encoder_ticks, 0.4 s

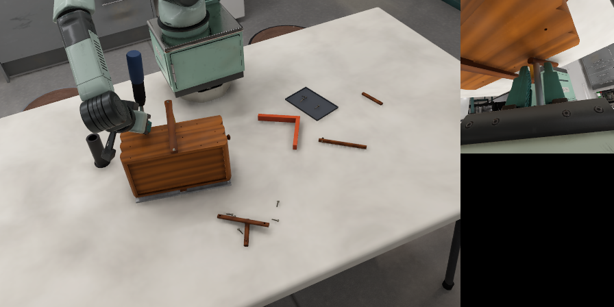R joints 60 62 43 84 -30 91 -151, 340 -271 188, -56 35 -75, -59 -81 7, 22. Camera 1240 -337 920, -67 22 -70, 39 92 -8
2731,2756,2542,3002,1706,3088,332,22

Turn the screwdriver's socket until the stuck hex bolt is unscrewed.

2756,2771,2548,2983,1744,3088,334,22
